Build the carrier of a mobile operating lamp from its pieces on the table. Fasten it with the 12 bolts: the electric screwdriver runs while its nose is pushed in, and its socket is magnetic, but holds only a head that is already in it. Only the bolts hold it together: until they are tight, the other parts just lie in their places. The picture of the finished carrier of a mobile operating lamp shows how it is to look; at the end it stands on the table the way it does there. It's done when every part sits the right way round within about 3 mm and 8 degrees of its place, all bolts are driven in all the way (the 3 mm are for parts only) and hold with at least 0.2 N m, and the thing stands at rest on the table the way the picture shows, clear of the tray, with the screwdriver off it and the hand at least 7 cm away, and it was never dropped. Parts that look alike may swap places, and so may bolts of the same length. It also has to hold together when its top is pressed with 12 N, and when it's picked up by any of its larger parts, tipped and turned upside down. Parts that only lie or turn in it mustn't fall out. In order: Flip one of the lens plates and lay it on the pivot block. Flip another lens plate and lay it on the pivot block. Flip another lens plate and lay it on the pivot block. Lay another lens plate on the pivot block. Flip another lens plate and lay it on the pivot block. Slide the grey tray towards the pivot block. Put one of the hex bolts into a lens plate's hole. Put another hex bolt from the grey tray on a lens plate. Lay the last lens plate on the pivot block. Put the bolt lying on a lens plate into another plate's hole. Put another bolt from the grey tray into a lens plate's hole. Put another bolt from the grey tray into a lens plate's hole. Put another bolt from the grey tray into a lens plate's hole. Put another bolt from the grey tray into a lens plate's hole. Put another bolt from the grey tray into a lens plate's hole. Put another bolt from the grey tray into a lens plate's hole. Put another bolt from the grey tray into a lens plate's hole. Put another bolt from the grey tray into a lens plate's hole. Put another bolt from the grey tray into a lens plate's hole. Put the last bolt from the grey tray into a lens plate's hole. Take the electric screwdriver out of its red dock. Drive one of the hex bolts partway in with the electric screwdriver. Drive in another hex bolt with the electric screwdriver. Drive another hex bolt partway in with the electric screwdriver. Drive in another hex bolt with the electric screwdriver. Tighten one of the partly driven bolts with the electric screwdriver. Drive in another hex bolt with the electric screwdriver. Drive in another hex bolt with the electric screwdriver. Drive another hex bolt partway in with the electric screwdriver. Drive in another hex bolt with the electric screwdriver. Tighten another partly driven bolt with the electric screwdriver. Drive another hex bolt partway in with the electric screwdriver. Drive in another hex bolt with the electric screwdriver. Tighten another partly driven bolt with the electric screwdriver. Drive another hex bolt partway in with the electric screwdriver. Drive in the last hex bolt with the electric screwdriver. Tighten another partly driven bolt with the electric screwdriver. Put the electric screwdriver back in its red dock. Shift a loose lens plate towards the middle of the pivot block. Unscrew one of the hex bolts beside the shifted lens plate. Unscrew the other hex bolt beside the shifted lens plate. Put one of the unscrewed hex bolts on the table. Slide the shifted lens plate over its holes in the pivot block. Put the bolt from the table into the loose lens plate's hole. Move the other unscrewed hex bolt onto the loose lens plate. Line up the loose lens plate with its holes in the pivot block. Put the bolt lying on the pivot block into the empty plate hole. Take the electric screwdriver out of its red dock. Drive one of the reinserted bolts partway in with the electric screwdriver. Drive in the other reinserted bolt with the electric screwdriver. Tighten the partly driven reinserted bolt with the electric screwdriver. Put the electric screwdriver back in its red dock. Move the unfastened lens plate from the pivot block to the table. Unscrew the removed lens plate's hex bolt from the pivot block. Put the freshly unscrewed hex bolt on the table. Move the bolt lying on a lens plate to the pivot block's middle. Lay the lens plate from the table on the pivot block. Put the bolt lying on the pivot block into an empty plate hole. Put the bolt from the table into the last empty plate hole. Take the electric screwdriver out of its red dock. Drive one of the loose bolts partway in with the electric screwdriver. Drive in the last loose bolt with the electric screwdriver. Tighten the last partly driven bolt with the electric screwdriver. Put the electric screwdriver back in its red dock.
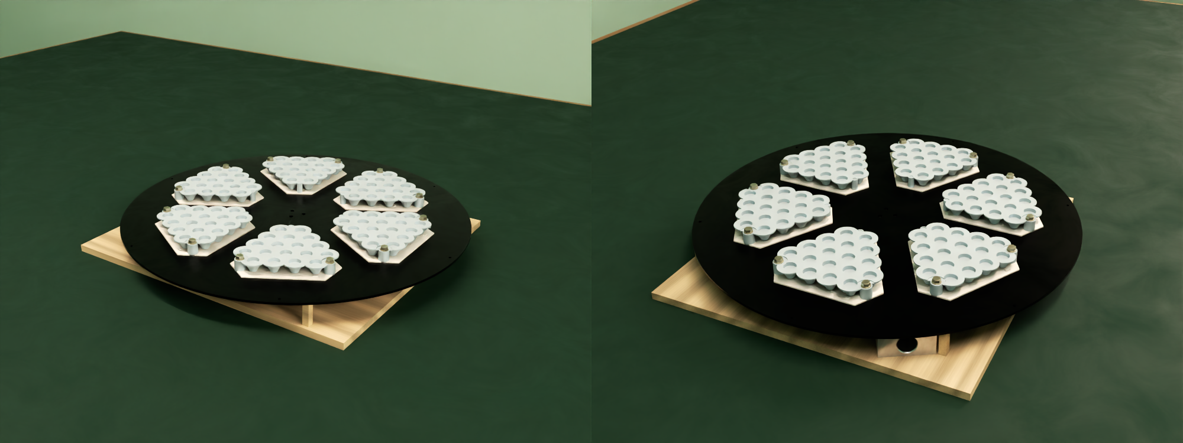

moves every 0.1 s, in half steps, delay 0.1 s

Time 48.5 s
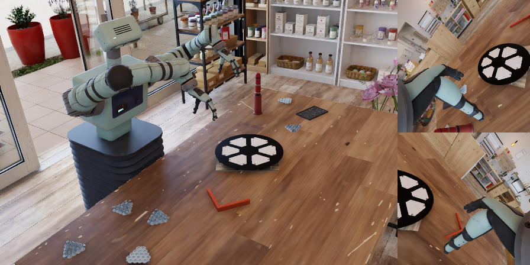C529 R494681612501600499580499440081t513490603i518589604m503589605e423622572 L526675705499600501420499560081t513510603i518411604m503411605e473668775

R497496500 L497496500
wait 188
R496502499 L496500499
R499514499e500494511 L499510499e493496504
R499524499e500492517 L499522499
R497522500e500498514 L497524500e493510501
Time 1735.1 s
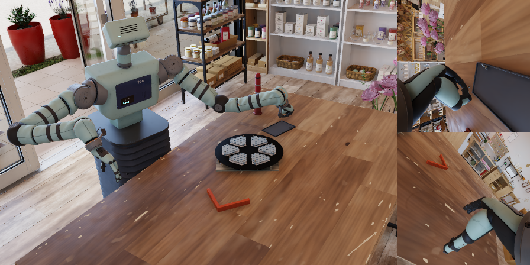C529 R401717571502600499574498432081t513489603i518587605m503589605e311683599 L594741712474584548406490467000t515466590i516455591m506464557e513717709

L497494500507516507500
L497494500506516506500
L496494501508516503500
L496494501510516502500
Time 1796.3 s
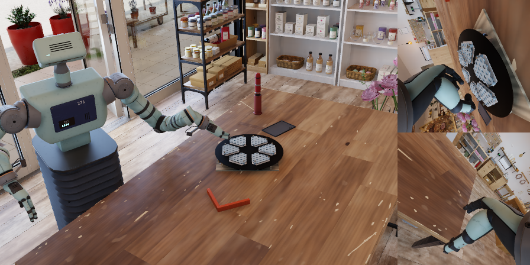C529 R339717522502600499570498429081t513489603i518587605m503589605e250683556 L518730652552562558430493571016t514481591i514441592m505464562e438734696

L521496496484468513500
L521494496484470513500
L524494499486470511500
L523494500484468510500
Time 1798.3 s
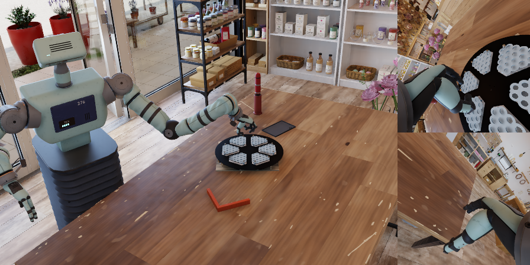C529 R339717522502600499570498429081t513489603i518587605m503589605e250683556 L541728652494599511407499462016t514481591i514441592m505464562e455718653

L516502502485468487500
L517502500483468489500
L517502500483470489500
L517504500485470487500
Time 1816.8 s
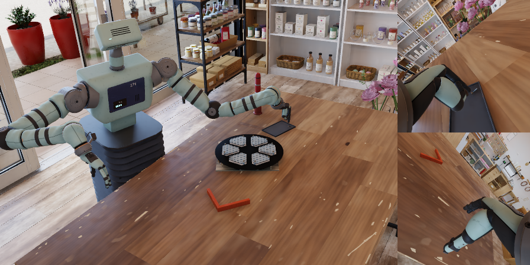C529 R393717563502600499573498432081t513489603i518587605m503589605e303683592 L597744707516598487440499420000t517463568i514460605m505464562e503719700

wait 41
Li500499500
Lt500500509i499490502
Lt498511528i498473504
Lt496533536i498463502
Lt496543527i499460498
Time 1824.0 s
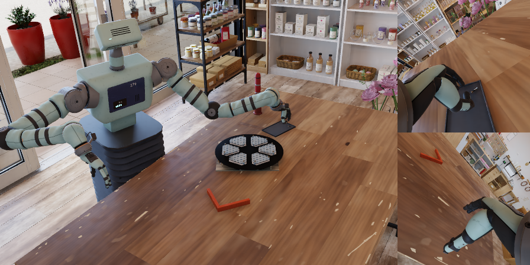C529 R393717563502600499573498432081t513489603i518587605m503589605e303683592 L597748709518597482444495417002t514472588i516452587m506464560e502721701

Li498490504m500500502
hold
Lm500500501
hold
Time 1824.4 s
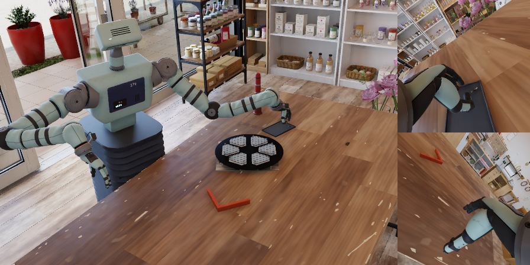C529 R393717563502600499573498432081t513489603i518587605m503589605e303683592 L597748709518597482444495417014t514479590i514442591m505464562e502721701

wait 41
Lt501496500i501505500
L500498500
L503500497t501496500
L504504496t500497500i500505500
L503504497i500505500
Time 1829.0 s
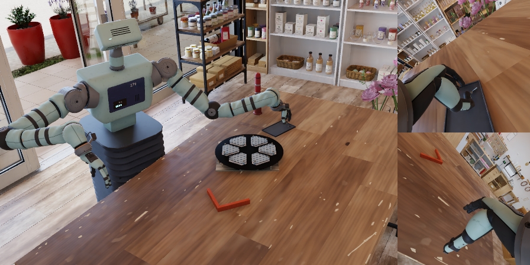C529 R393717563502600499573498432081t513489603i518587605m503589605e303683592 L598748708518597482444495417008t515476590i515447591m505464562e503720701

L503504497500502500500t500498500
L504504496t500498500i500502500
L504504496t500497500
L501506496t500497500
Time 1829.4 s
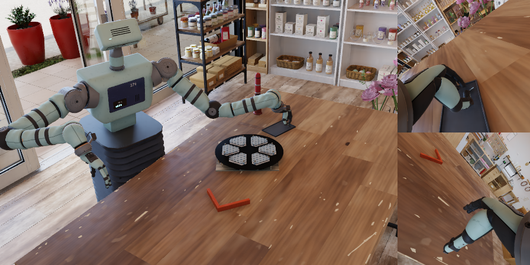C529 R393717563502600499573498432081t513489603i518587605m503589605e303683592 L599750707518597482444496418003t515473590i515451592m505464562e504719702

L500506497t500500499i500502500
L499506499500502500500t501498499i501504499m500500498
L497508500t500496498i501506497m500500497
L499508501t500499501i500499500m500499500
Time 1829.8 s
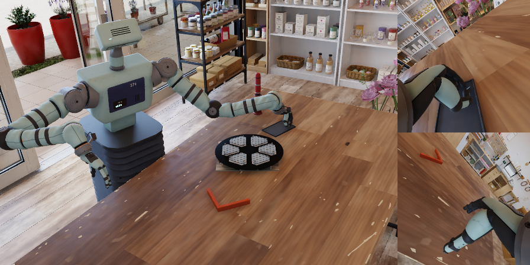C529 R393717563502600499573498432081t513489603i518587605m503589605e303683592 L599752706518597482443496418000t515471589i516453591m505464561e504720702

L499506501
L499506501m500500502
L499496501i499497502
hold
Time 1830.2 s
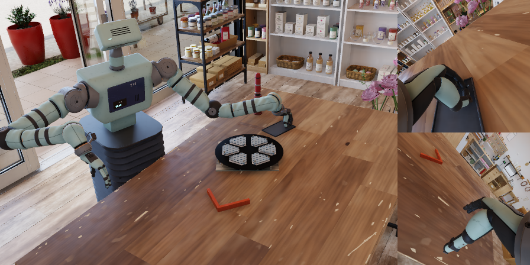C529 R393717563502600499573498432081t513489603i518587605m503589605e303683592 L599753706518597482443496418000t515470590i516453590m505463562e504720702

Li499497502
L499498501
Li500500499
Li500500499
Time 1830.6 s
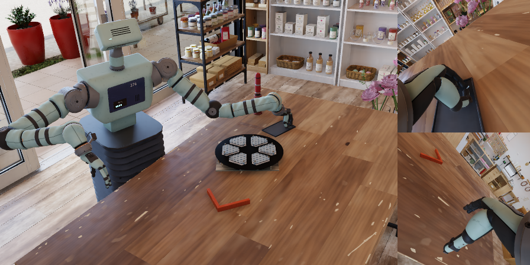C529 R393717563502600499573498432081t513489603i518587605m503589605e303683592 L599753706518597482443496418001t515470591i515450592m505464562e504720702

hold
L500498503
hold
L497500500
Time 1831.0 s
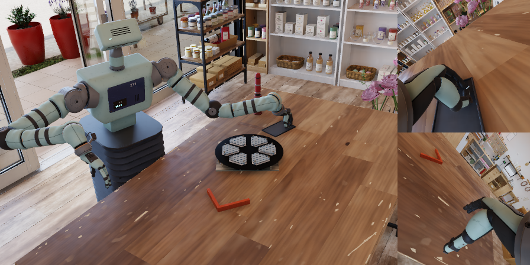C529 R393717563502600499573498432081t513489603i518587605m503589605e303683592 L599753706518597482443496418001t515470591i515451591m505464562e504720702

L496500499
L494500497
L496500496i500501501
L496500496
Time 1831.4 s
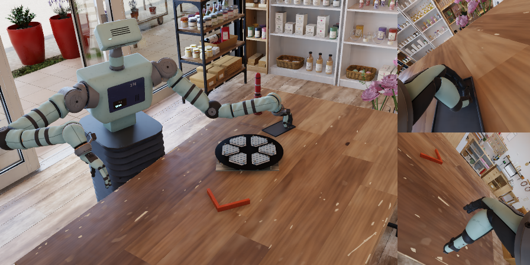C529 R393717563502600499573498432081t513489603i518587605m503589605e303683592 L599754706518597482443496418001t515470591i515451591m505464562e503720702

L494500494
L494500494
L494500494
hold
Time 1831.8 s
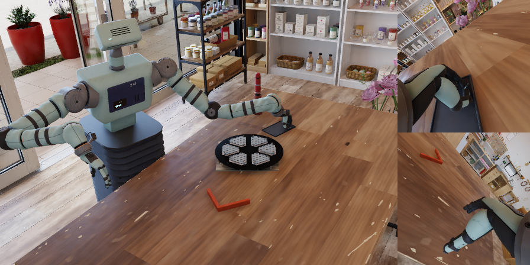C529 R393717563502600499573498432081t513489603i518587605m503589605e303683592 L598754704518597483443496418000t515470591i515451592m505464562e502721701

hold
hold
Li500499500
hold
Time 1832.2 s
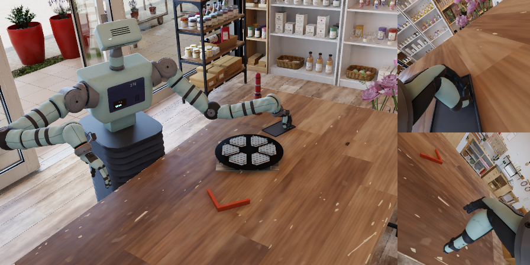C529 R393717563502600499573498432081t513489603i518587605m503589605e303683592 L598754704518597483443496418000t515470591i515451592m505464562e502721701

hold
hold
L500502500t500498500i500502500
Lt500495500i500505500
hold
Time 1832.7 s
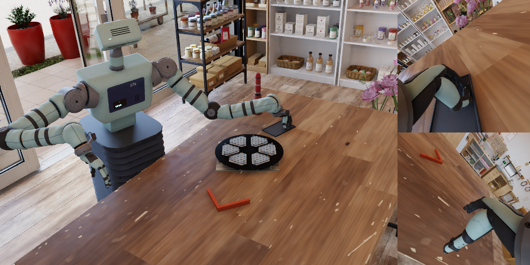C529 R393717563502600499573498432081t513489603i518587605m503589605e303683592 L598754704518597483443496418000t515469590i515452591m505464562e502721701

Lt500501500i500499500
Lt500499498i500501498m500500499
Lt501497497i501504497m500500497
Lt501495498
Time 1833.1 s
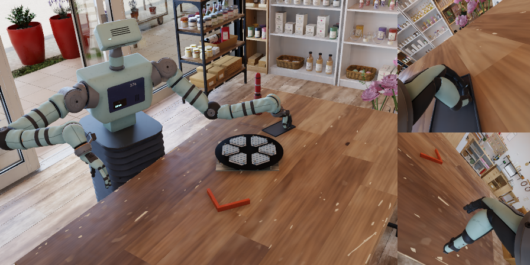C529 R393717563502600499573498432081t513489603i518587605m503589605e303683592 L598754704518597483443496418000t515468589i516453590m506464561e502721701

Lm500500497
Lm500500497
Li501504498
Lt500496498m500500497
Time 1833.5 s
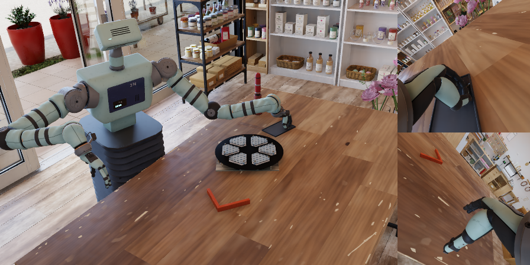C529 R393717563502600499573498432081t513489603i518587605m503589605e303683592 L598754704518597482443496418000t515467589i516454590m506464557e502721701

hold
Lm500500497
hold
hold
Lm500499499
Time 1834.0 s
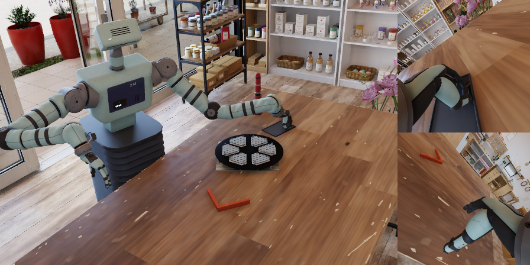C529 R393717563502600499573498432081t513489603i518587605m503589605e303683592 L598754704518597482443496418000t515467589i516454590m506463554e502721701

Lm500499499
Li500504499
Lm500499499
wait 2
Li501505498
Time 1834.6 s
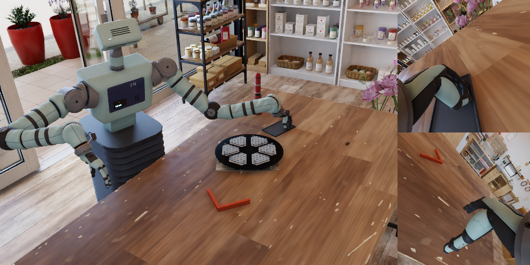C529 R393717563502600499573498432081t513489603i518587605m503589605e303683592 L598754704518597482443496418000t515467589i516454591m506462553e502721701

hold
Lt500497500i501503499
Lt500496499i501503499
Li501504498
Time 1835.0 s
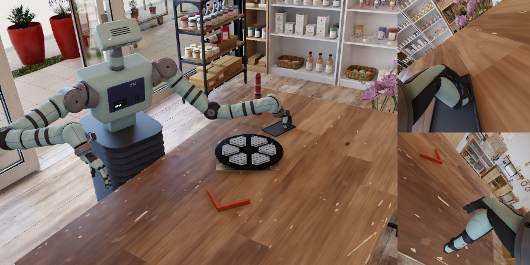C529 R393717563502600499573498432081t513489603i518587605m503589605e303683592 L598754704518597482443496418000t516466589i516455590m506462552e502721701

Li500504498
hold
hold
hold
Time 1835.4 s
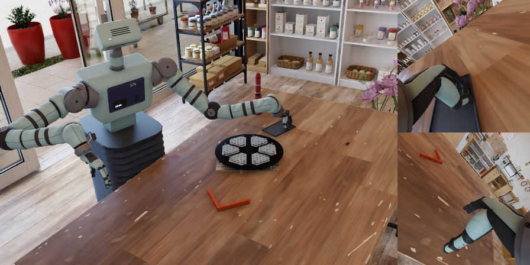C529 R393717563502600499573498432081t513489603i518587605m503589605e303683592 L598754704518597482443496418000t515466589i516455591m506462552e502721701

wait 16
Lt500497499i501503499
L497498503t500498499
L496498504i500502499m500500501
L491496506t500499499
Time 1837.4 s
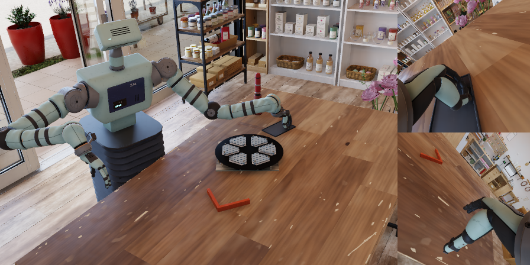C529 R393717563502600499573498432081t513489603i518587605m503589605e303683592 L597754704518597482443496418000t515466590i516455591m506462553e502721701

L487496507t500499500i500501500m500501502
L486496508m500501502
L486496508
L484498507m500500502
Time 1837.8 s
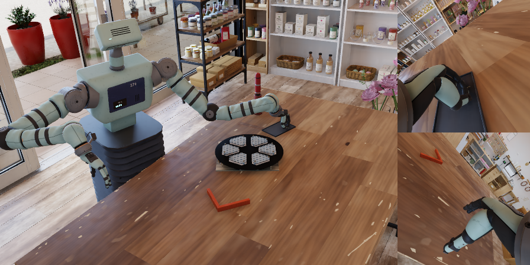C529 R393717563502600499573498432081t513489603i518587605m503589605e303683592 L595754705518597482443496418000t515466590i516455591m506463555e499724701

L484498507
L486498508
L487498507
L493500504m500500501
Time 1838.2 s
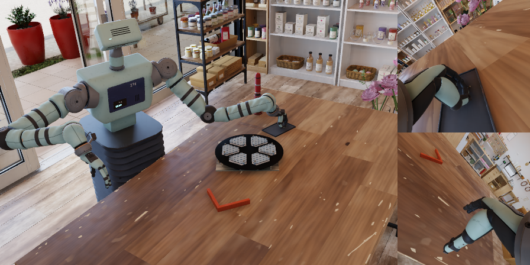C529 R393717563502600499573498432081t513489603i518587605m503589605e303683592 L592754706518597482443496418000t515466590i516455591m506463556e497726701

hold
hold
hold
hold
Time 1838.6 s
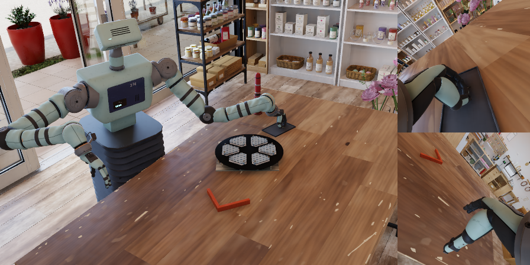C529 R393717563502600499573498432081t513489603i518587605m503589605e303683592 L591754707518597482443496418000t515466590i516455591m506463557e497726701

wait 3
L499498501
Lt500501500i500499500
hold
Lt500502500i500498500
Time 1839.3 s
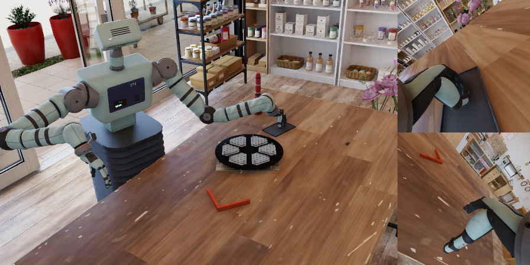C529 R393717563502600499573498432081t513489603i518587605m503589605e303683592 L591754707518597482443496418000t515467590i516455591m506463557e496726701

Lt500503500i500497500
L499496501t500504500i500496500
Lt500506500i499493500m500500502
Lm500501504
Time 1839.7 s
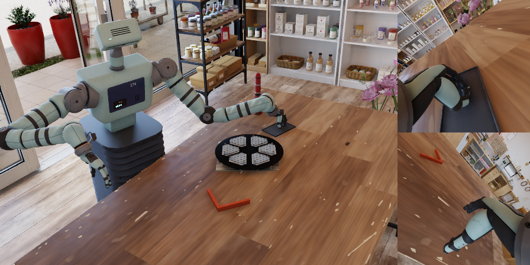C529 R393717563502600499573498432081t513489603i518587605m503589605e303683592 L591754707518597482443496418002t515471590i516450591m506463557e496726701

Lm500501504
Lt499502501i499498501m500500503
hold
Lm500500501
hold
L499498501
